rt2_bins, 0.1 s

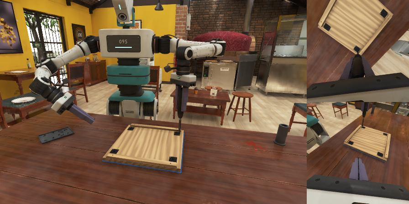R 469 -83 104, -20 71 -67, 97 24 -4, 2. L 371 342 155, 1 0 -100, -77 -64 -1, 30. Base. Camera 1166 294 440, -94 -11 -31, -11 99 1

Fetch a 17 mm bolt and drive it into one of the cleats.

0 129 144 125 145 131 129 255 128 128 126 128 128 128 253 128 128 128
